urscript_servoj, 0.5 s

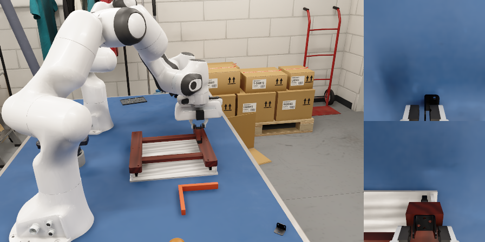R joints 55 41 -9 100 9 41 -49, 520 120 73, 0 0 -100, 100 0 0, 31. L joints -68 41 39 127 -54 31 11, 536 562 20, 0 0 -100, 6 100 0, 12. Camera 319 -1138 618, 9 92 -38, 99 -11 -3
servoj([0.9557, 0.7128, -0.1631, 1.7372, 0.1596, 0.7088, -0.8591]) # right
rq_move(155) # right
servoj([-1.1837, 0.7087, 0.6861, 2.2210, -0.9396, 0.5363, 0.1869]) # left
rq_move(217) # left

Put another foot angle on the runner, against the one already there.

servoj([-1.1839, 0.7091, 0.6853, 2.2217, -0.9400, 0.5352, 0.1865]) # left
rq_move(255) # left
